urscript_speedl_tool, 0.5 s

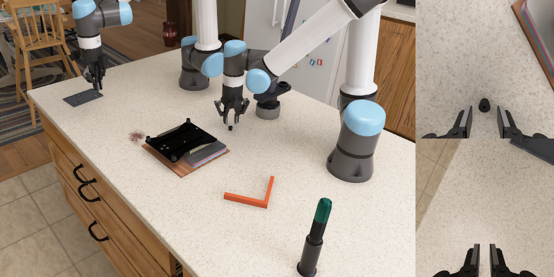R -407 590 1213, 0 100 1, 33 -1 94, 13. L 96 706 1166, 0 100 0, -98 0 -18, 32. Camera 761, 1 57 82, 100 -1 0

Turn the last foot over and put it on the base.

speedl(in_tool([0.000, 0.000, 0.000, 0.00, 0.00, 0.00]), a=5) # right
rq_move(218) # right
speedl(in_tool([-0.001, -0.001, 0.033, 0.00, 0.00, 0.00]), a=5) # left
rq_move(160) # left
